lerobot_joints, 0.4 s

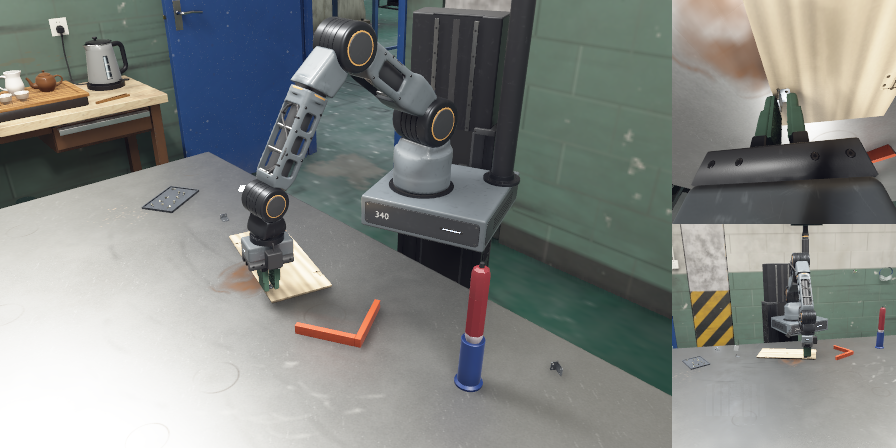R joints 22 44 105 -2 30 -73, 481 -171 792, 1 -3 -100, -81 59 -3, 11. Torso joints 480. Base. Camera 1324 463 1477, -77 -43 -47, -48 88 -2
{"j1.pos": 21.6, "j2.pos": 43.5, "j3.pos": 104.5, "j4.pos": -2.2, "j5.pos": 30.5, "j6.pos": -73.4, "grip.pos": 12, "t1.pos": 480.2, "forward.pos": 0.0, "left.pos": 0.0, "turn_left.pos": 0.0}

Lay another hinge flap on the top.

{"j1.pos": 21.4, "j2.pos": 40.6, "j3.pos": 104.1, "j4.pos": -0.3, "j5.pos": 34.8, "j6.pos": -74.9, "grip.pos": 12, "t1.pos": 480.2, "forward.pos": 0.0, "left.pos": 0.0, "turn_left.pos": 0.0}
